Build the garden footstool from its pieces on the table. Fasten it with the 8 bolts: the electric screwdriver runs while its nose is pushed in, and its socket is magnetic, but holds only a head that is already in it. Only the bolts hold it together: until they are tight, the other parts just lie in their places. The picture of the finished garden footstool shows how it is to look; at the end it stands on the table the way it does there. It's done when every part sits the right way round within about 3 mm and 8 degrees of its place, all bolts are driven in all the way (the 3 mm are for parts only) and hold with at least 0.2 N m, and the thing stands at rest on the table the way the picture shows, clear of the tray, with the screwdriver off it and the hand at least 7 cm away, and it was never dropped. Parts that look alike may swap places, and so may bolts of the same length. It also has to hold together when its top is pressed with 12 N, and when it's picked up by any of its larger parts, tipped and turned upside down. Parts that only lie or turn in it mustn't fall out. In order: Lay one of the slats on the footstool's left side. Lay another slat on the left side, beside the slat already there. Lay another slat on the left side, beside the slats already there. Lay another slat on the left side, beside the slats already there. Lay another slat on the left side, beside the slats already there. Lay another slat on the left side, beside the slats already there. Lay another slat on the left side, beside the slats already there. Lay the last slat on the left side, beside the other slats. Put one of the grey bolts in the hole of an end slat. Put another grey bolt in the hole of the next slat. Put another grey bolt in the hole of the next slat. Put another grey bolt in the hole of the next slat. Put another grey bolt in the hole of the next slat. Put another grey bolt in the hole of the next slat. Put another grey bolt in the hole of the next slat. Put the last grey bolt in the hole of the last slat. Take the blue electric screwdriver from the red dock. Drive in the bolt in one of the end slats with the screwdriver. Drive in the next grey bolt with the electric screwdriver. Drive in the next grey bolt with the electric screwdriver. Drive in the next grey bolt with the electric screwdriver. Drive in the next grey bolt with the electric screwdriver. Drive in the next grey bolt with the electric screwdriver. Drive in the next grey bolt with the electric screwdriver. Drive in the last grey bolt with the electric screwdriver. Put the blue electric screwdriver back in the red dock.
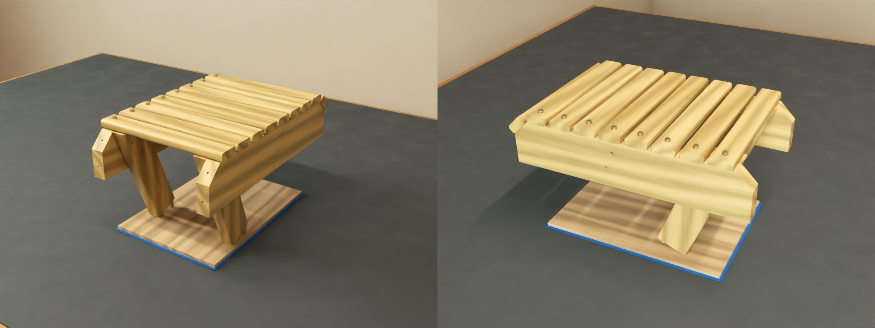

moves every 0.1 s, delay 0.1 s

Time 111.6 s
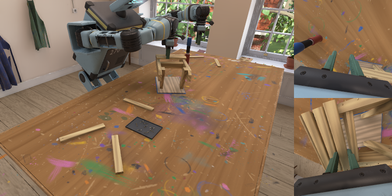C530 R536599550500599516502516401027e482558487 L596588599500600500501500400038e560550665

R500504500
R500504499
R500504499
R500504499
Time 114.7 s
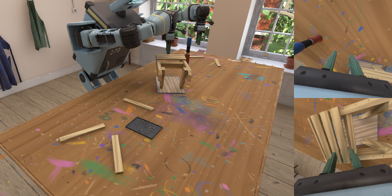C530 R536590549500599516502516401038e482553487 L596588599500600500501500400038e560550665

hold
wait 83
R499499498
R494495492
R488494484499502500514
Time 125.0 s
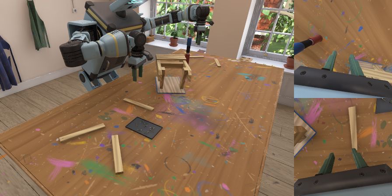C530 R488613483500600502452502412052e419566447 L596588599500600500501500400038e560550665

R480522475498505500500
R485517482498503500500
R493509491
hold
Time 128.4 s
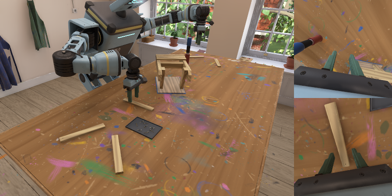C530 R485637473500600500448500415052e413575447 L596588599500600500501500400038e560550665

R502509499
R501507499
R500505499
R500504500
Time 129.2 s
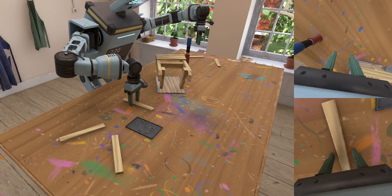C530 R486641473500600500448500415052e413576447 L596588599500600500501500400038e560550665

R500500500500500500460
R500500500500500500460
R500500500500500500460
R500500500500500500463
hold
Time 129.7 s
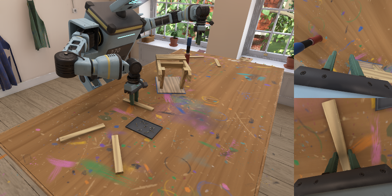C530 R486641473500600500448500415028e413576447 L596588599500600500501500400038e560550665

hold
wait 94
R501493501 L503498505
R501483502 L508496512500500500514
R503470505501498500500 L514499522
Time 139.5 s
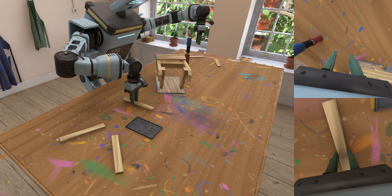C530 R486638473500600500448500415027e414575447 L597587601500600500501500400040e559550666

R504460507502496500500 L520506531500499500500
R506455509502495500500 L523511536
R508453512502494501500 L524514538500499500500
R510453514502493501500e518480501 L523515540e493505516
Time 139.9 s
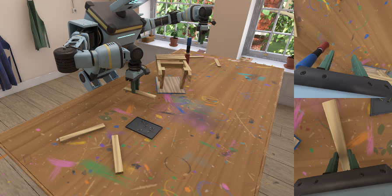C530 R488619477500600502454502411027e417569447 L607591616500600500502500400052e557554672

R512454516502493500500 L523516541
R516459520502492500500 L518517542500499499500
R520465526503492500500 L511519543
R525470533503492499500 L507518544500498500500
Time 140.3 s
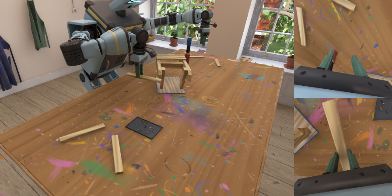C530 R495601486500600506465505406027e428561448 L614599635500600500503500400052e553557680

R528477537502491499500e541485512 L504518544
R529484539502491500500 L500518544
R530490540503492499500 L495518545500499500500
R530496540503492499500 L492519547e480514524
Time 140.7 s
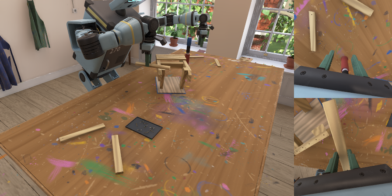C530 R508593503499600509478509403027e446557455 L614607654500600500506500400052e546561689

R531499540503491499500e539497521 L491517547500499499500
R532499540503492499500 L489517546
R533497541502493498500 L488516545500499500500
R532499541502493498500 L488516541
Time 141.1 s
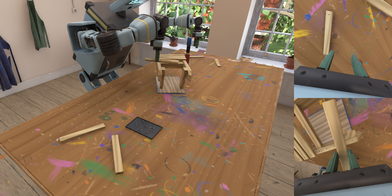C530 R521593521499599513490513401027e464556466 L609614674500600499507499400052e536566698

R531501540503493499500 L489515536501499500500
R528503538502494499500 L491511529
R524505534502495499500 L492508521e489506507
R517510524501497499500e516502520 L495505512
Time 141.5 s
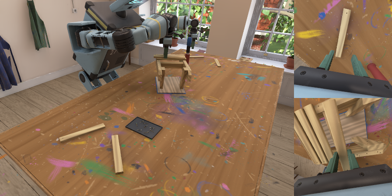C530 R534594538498599516499516401027e477557480 L605619688500600500508500400052e530568703

R510515513 L498501505e498503501
R504512505 L500499500
hold
hold
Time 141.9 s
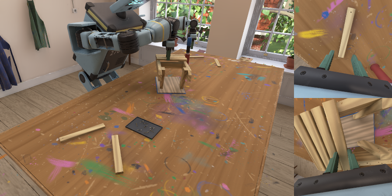C530 R536598541499599516500516401027e480559482 L605620689500600500508500400052e529568703

R500500500
hold
hold
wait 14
R500501500500499499500
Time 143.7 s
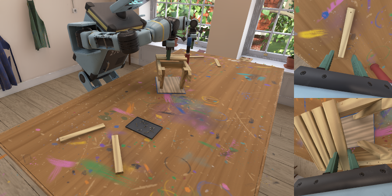C530 R536598541499599516500516401027e480559482 L605620689500600500508500400052e529568703

R501502499
R501503499
R501504500501500500500
R500505500
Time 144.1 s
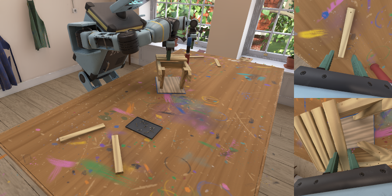C530 R537600541499599517501517401027e480560482 L605620689500600500508500400052e529568703

R500504500
R500503500
R500503500
R500503500
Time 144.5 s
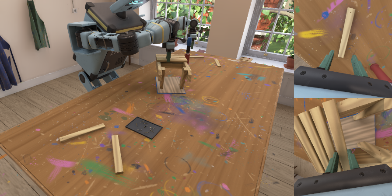C530 R537601541500599517501517401027e479560482 L605620689500600500508500400052e529568703

R500500500
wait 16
R499500501499500500500
hold
hold
R500502500
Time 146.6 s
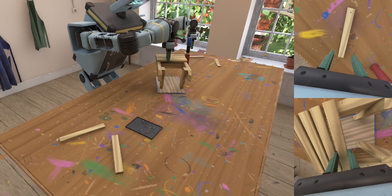C530 R536601541500599516501516401027e480560482 L605620689500600500508500400052e529568703

R500503499
hold
R500500500
hold
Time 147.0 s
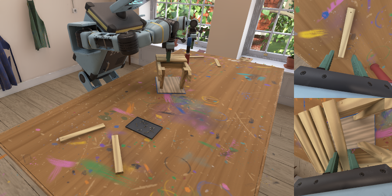C530 R536601541500599516501516401027e479560482 L605620689500600500508500400052e529568703

hold
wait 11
R500500500500500500514
R500500500500500500511
hold
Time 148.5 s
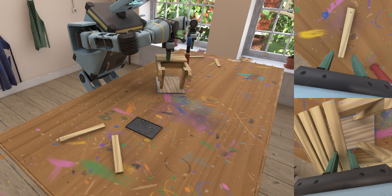C530 R536601541500599516501516401041e479560482 L605620689500600500508500400052e529568703

R500499500
R500496499
R500490499
R500484499
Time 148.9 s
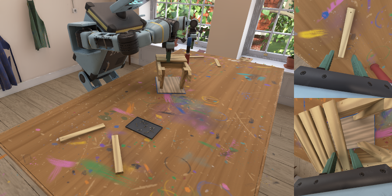C530 R536600541500599516501516401038e479559482 L605620689500600500508500400052e529568703

R500480499
R500477498
R500482498
hold
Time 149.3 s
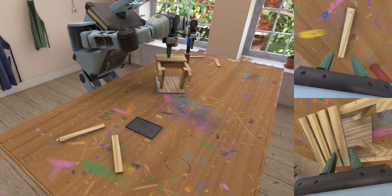C530 R536591540500599516501516401038e479555483 L605620689500600500508500400052e529568703

R500499500
hold
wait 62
L500501500
L502507501
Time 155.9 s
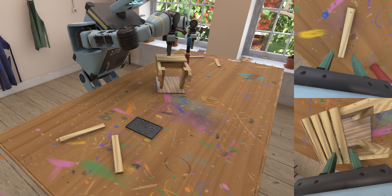C530 R536590540500599516501516401038e479555483 L605620689500600500508500400052e529568703

L503515501499499500500
L505524500
L507529500500499500500
L507528500
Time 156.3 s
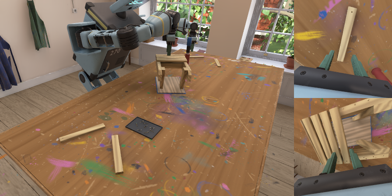C530 R536590540500599516501516401038e479555483 L607629689500600500509500400052e531568702

L505524499
L504518499
L502514500
L502510500
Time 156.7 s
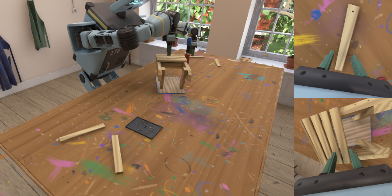C530 R536590540500599516501516401038e479555483 L609638689500600500509500400052e534569700

L501508500
L500506500
L500504500
L500502500
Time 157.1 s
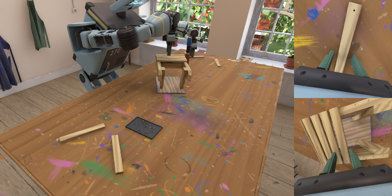C530 R536590540500599516501516401038e479555483 L609641689500600500509500400052e535569700

L499502500
hold
L500500500500500500460
L500500500500500500460
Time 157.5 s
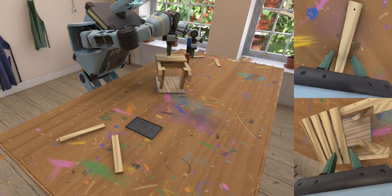C530 R536590540500599516501516401038e479555483 L609641689500600500509500400045e534569700

L500500499500500500460
L500500500500500500470
hold
hold
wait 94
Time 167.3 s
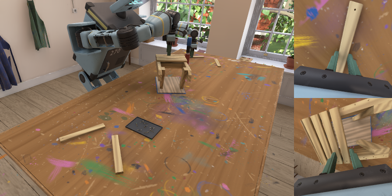C530 R536590540500599516501516401038e479555483 L609641689500600500509500400027e534569700

R498500498 L500498499
R494500492500501501500 L501491495
R488501484500504501514 L502483488500501500500
R481503475500509501500 L503476478501507500500
R475505467499514502500 L505472468501513500500
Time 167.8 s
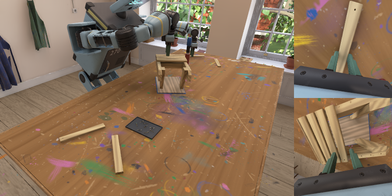C530 R533590535500599516496516401051e474556476 L609636685500600500507500400027e535568699

R472508462499517503500 L506472462501517500500
R471510461499519503500 L506475459501519500500
R470510461498521504500e463502471 L507476457501520501500
R470509461498523504500 L508476456501521501500e520493481
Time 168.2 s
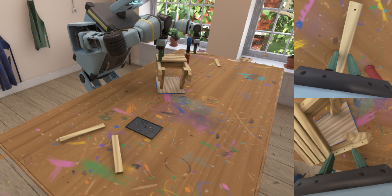C530 R520594519500599515470514406052e460558462 L612625668501600502481502402027e541566694

R470509462499524503500e460502475 L507476456501522500500
R469511462499524504500 L505477458502523501500e518496480
R470506461498525503500e459502482 L506473458501524501500
R472508461498525503500 L507474457501525501500
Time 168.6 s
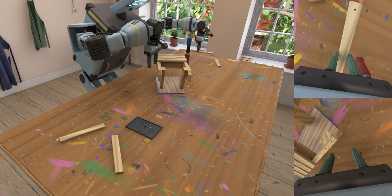C530 R507597502500599512437510423052e442558452 L615613649501600503449503414027e550563685

R471512460498526504500 L508478457502525501500
R470508460498527503500 L509475457501526501500
R469509460498527503500 L507476457501526501500e517486467
R470510460498527503500 L506476456501526501500
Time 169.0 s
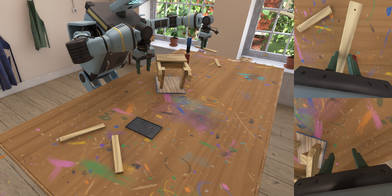C530 R494602484500600510412505454052e423562447 L619603631500600505420503440027e558558671

R470510460498527503500 L504476455502527501500
R469511460498528502500 L500478454502528502500
R469510460498528502500 L495479453501528502500e509486464
R468510461498527502500e461502504 L491482453501527502500
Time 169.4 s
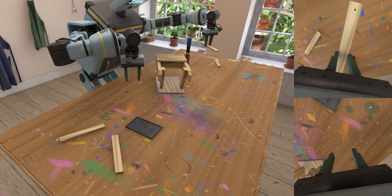C530 R481606467500600507400501494052e404565447 L619593611500600508402502478027e563552655

R469510461498526502500 L487484455501527502500e505490468
R471509460498526501500e466499507 L483486455501528503500
R470512461499525501500 L477494458502528503500e503497473
R472508460498525500500e472499508 L473491457501527502500
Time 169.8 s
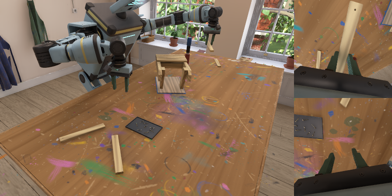C530 R468610449501600505406499534052e389566449 L613586591500600510402498520027e565547642

R470511462498524501500 L468499461502526503500
R471508461497523501500 L466497462501527504500
R470513461499522501500 L463505466501526504500e499497483
R471510461499520500500e485502506 L461503466501525504500
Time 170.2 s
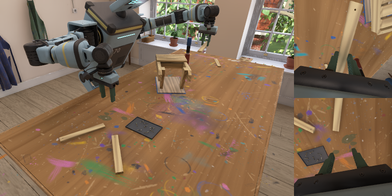C530 R455615432500600502424499565052e380567453 L599586574500599512419493558027e565546634

R473508465498517500500 L460503468501525504500
R477507470498514500500 L461502468501525504500
R481508477499510501500 L461506470501523504500
R487505483499507500500 L461504468501522504500e495494475
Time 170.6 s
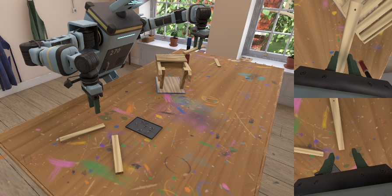C530 R444619417501600501442500582052e376567454 L582587559500599514446488583027e565545625

R493502491 L461505468501522504500e492489472
L461505468501521503500
L461506468501520503500
L462508469501518503500e492501468
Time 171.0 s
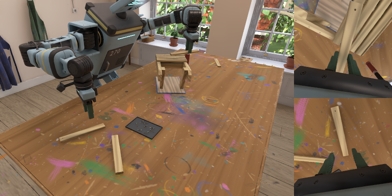C530 R441620414501600500446501584052e375568455 L565589545500599516476485596027e561543611

L467511472500516503500
R500501500 L473512476500513503500
L481515484500507502500
L489512490
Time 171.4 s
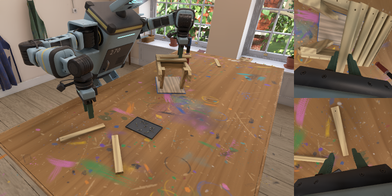C530 R441620414501600500445501584052e375566455 L551594534500599517499483599027e558545601

L495507496
L498502499500500500500
hold
hold
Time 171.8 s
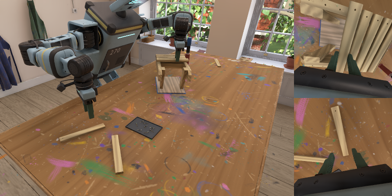C530 R441620414501600500445501584052e375566455 L549597532500599516499484599027e558546600

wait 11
L500501501
L501502502501500500500
L501503503502500500500
L500505501
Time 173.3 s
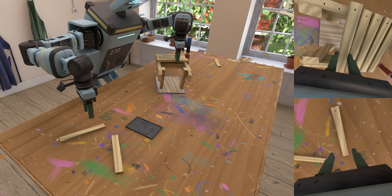C530 R441620414501600500445501584052e375566455 L549598533500598518499482598027e558547600

L500506500
L500505500
L500505500e500499501
L500505500
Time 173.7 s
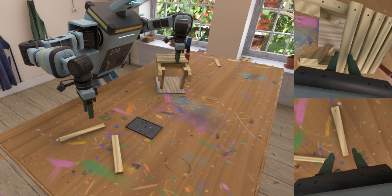C530 R441620414501600500445501584052e375566455 L549600533500598518499482598027e558547600

L500503499
L500503499
L500503500499500499500
L500500500500500500500
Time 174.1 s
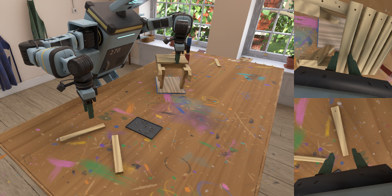C530 R441620414501600500445501584052e375566455 L549601533500598518500482598027e558547600

hold
L500500500500500500500
hold
hold
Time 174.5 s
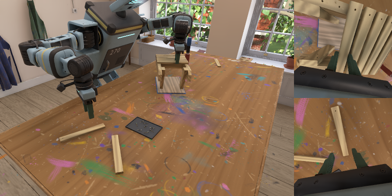C530 R441620414501600500445501584052e375566455 L549601533500598518500482598027e558547600

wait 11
L500499500500499499500
hold
L500500500
L500502500
